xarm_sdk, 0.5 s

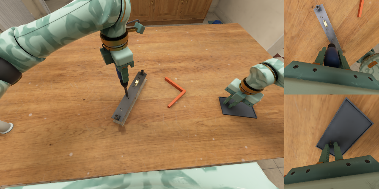R 406 -438 17, -1 0 -100, -82 -57 1, 16. L 463 38 199, 0 -1 -100, -91 -41 0, 37. Base. Camera 172 -6 515, 54 -5 -84, -8 -100 0
right.set_servo_cartesian([405.6, -438.3, 16.6, 179.7, 0.1, -55.5])
right.set_gripper_position(120)
left.set_servo_cartesian([463.4, 37.9, 199.2, 179.8, -0.3, -65.6])
left.set_gripper_position(283)
base.move(0.0, 0.0, 0.0)

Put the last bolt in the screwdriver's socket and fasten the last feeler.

right.set_servo_cartesian([417.0, -454.9, 17.6, 179.8, 0.0, -55.5])
right.set_gripper_position(100)
left.set_servo_cartesian([463.2, 37.9, 200.2, 179.8, -0.3, -65.6])
left.set_gripper_position(206)
base.move(0.2, -0.2, 0.0)
